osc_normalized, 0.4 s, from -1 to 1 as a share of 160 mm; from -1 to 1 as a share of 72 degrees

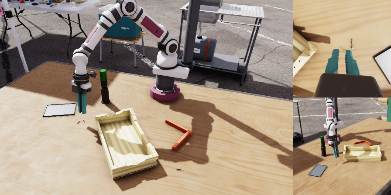R 365 -300 72, 21 0 -98, -24 -97 -5, 12. Camera 1044 201 688, -79 -23 -56, -29 96 2

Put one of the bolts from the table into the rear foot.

[0.009, -0.108, -0.182, -0.036, -0.040, 0.128, 0.70]
